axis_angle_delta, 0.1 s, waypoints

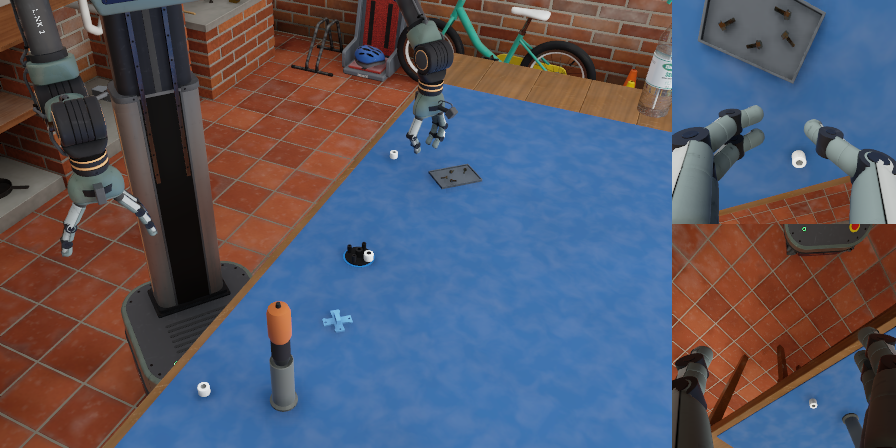R 417 -228 184, 0 0 -100, 0 100 0, 126, tips 0 -75 146, 12 74 147, -12 74 147. L 249 579 69, 1 1 -100, 20 -98 -1, 36, tips 0 27 146, 12 -26 147, -12 -26 146. Base. Camera 1409 -303 924, -70 38 -61, 47 88 1

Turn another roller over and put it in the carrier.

right position: 0.1 -0.1 0.0
left position: -4.8 6.0 -0.1; rotation: 0.36 0.14 0.92 2.1; gripper: 3.5; thumb: 0.0 -0.1 0.0; index: 0.0 0.0 0.0; middle: 0.0 0.0 0.0
base: 0.0 0.0 0.0
